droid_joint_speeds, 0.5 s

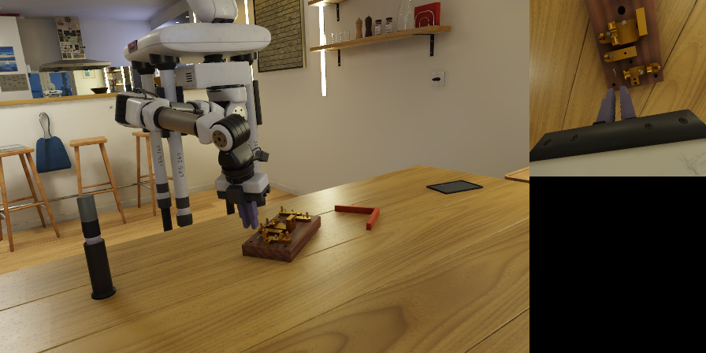R joints 74 100 -98 99 -68 83 -102, 682 -179 85, -13 19 -97, 83 55 0, 10. Torso joints 576. Base. Camera 1426 -564 399, -84 49 -24, 52 85 -7

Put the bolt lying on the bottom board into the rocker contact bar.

[0.05, 0.24, -0.04, 0.48, -0.46, -0.27, 0.48, 0.91, 0.000, 0.000, 0.000, 0.000]
